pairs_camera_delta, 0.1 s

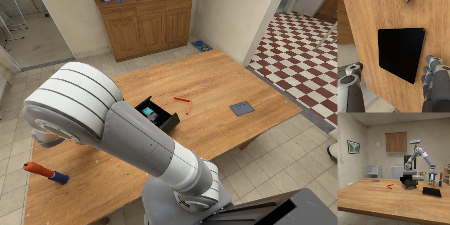R -445 75 766, -11 1 99, 15 99 0, 152, tips 0 -92 176, 30 90 178, 0 90 178, -30 91 179. Base. Camera 776, 0 -62 -79

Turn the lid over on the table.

position x=+0 y=+0 z=+2 index index_x=+0 index_y=+0 index_z=-1 middle middle_x=+0 middle_y=+0 middle_z=-1 ring ring_x=+0 ring_y=+0 ring_z=+0 | base forward=+0 left=+0 turn_left=+0.0
